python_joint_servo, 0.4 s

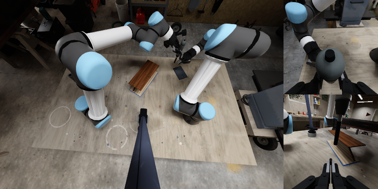R joints -19 32 91 51 58 3, 514 -298 153, -58 77 -26, 77 63 12, 2. L joints 36 23 86 141 54 -44, 479 -231 320, 0 -73 -68, -100 2 -2, 31. Camera -103 4 839, 37 3 -93, 7 -100 0
right.servo_j([-0.331, 0.553, 1.595, 0.894, 1.006, 0.052])
right.gripper.move(0.002)
left.servo_j([0.635, 0.396, 1.500, 2.457, 0.942, -0.771])
left.gripper.move(0.031)

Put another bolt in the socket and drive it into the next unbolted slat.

right.servo_j([-0.340, 0.526, 1.713, 0.884, 0.877, 0.142])
right.gripper.move(0.000)
left.servo_j([0.634, 0.395, 1.499, 2.457, 0.942, -0.772])
left.gripper.move(0.010)
